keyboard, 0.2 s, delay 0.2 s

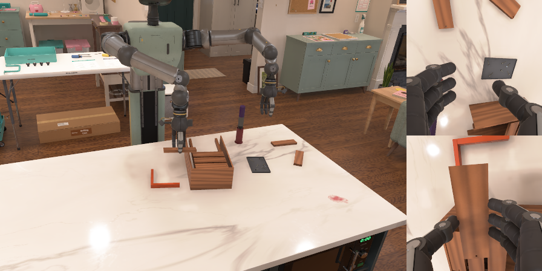R -66 799 1411, 2 98 -20, -14 20 97, 39, tips 0 -30 145, 23 27 147, 0 26 147, -23 26 147. L 393 746 1744, 3 97 -25, 13 -25 -96, 51, tips 0 35 145, 23 -34 146, 0 -34 147, -23 -33 146. Base. Camera 1729, 2 46 89, 100 -5 0

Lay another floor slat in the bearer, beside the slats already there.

R> a1 r1 x15 B -15 41 0.0
